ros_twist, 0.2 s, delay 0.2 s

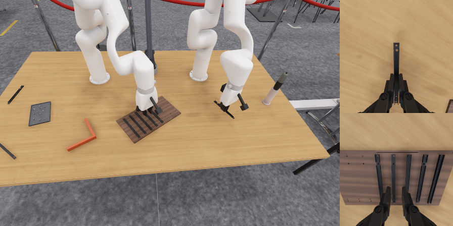R 418 -30 832, 0 0 -100, 56 -83 0, 23. L 413 389 829, 0 0 -100, 48 -88 0, 9. Camera 1005 -18 1514, -63 11 -77, 11 99 6

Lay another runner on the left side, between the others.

right_twist: {linear: {x: 0.110, y: -0.205, z: 0.028}, angular: {x: 0.00, y: 0.00, z: 0.00}}
right_gripper: {position: 0.026}
left_twist: {linear: {x: -0.020, y: -0.065, z: 0.017}, angular: {x: 0.00, y: -0.02, z: -0.70}}
left_gripper: {position: 0.000}
